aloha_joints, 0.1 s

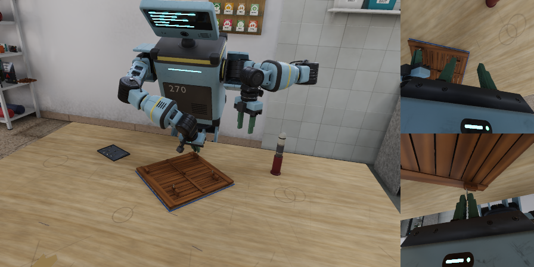R joints 104 -7 -107 73 -59 74 78, 327 122 72, -56 10 -82, -12 -99 -3, 6. L joints 136 72 -106 123 -82 90 -170, 401 339 244, 1 0 -100, 65 76 0, 50. Torso joints 431. Base. Camera 1386 384 646, -89 -21 -41, -25 97 4
[2.370, 1.249, -1.853, 2.149, -1.428, 1.567, -2.965, 0.45, 1.815, -0.120, -1.870, 1.283, -1.027, 1.289, 1.363, 0.05, 0.431, 0.000, 0.000, 0.000]

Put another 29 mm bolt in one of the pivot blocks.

[2.370, 1.248, -1.853, 2.149, -1.428, 1.567, -2.965, 0.45, 1.814, -0.121, -1.871, 1.282, -1.028, 1.287, 1.362, 0.00, 0.431, 0.000, 0.000, 0.000]
